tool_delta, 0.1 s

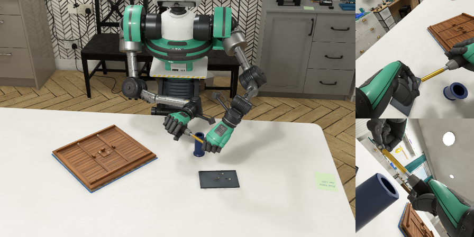R -36 933 1319, -55 64 -54, -17 -72 -67, 0, tips 37 65 102, 20 37 70, 6 35 70, -9 29 69, -21 28 68. L 119 919 1243, -13 94 32, 69 -14 71, 0, tips 18 -39 106, 19 -51 108, 7 -45 64, -10 -43 57, -22 -41 52. Base. Camera 1027, 0 53 85, 100 0 0

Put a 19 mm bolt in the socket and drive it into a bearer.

R498506500489497500500t497506496i500508483m500509482r499512479l499513477 L500500500t499498499i501505497m500500500r500501500l501501500 B500500500
